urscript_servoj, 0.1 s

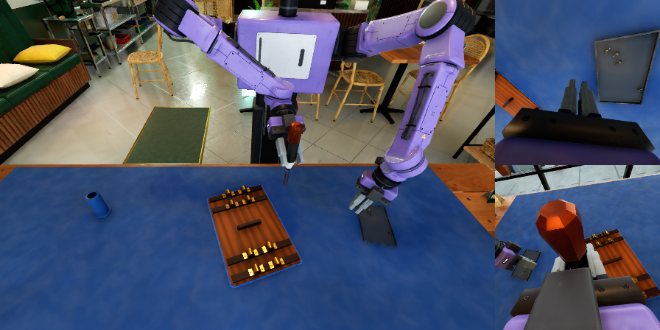R joints 118 14 55 121 12 76 -83, 513 30 229, 83 22 -52, 26 -97 0, 35. L joints 122 24 10 93 -3 -38 -20, 519 255 62, 0 -26 -97, 44 87 -23, 10. Torso joints 754. Base. Camera 989 -58 634, -74 -5 -68, -9 100 2
servoj([2.0566, 0.2444, 0.9618, 2.1090, 0.2172, 1.3231, -1.4527]) # right
rq_move(160) # right
servoj([2.1260, 0.4175, 0.1804, 1.6190, -0.0487, -0.6568, -0.3462]) # left
rq_move(227) # left
set_torso([0.754])
set_base([0.000, 0.000, 0.0000])

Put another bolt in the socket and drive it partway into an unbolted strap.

servoj([2.0582, 0.2447, 0.9628, 2.1106, 0.2183, 1.3244, -1.4535]) # right
rq_move(184) # right
servoj([2.1653, 0.4142, 0.1218, 1.6621, -0.2351, -0.5792, -0.5458]) # left
